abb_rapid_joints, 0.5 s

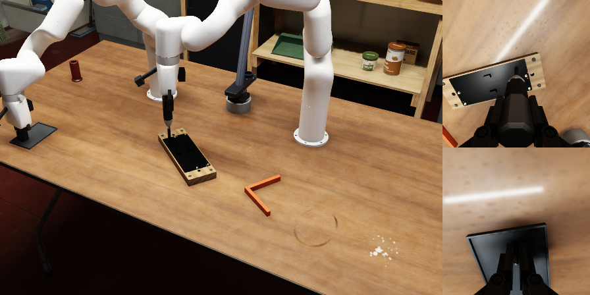R joints -19 35 -7 104 8 39 -24, 583 -580 32, 5 0 -100, -13 -99 0, 7. L joints 68 8 -14 114 2 55 1, 362 -83 193, 3 -5 -100, -78 -63 0, 30. Camera 1548 773 1049, -71 -39 -58, -48 88 0
T_ROB_R: MoveAbsJ [-19.0,34.5,-7.5,104.2,8.1,39.3,-23.8], vmax, fine, tool0;
T_ROB_R: g_MoveTo 7.4;
T_ROB_L: MoveAbsJ [67.5,7.8,-14.3,114.5,2.5,54.8,1.2], vmax, fine, tool0;
T_ROB_L: g_MoveTo 29.9;

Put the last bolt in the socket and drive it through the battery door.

T_ROB_R: MoveAbsJ [-19.1,35.1,-7.4,104.2,8.3,38.7,-23.9], vmax, fine, tool0;
T_ROB_R: g_MoveTo 8.7;
T_ROB_L: MoveAbsJ [67.5,7.1,-14.2,113.6,2.2,56.2,1.5], vmax, fine, tool0;
T_ROB_L: g_MoveTo 0.0;
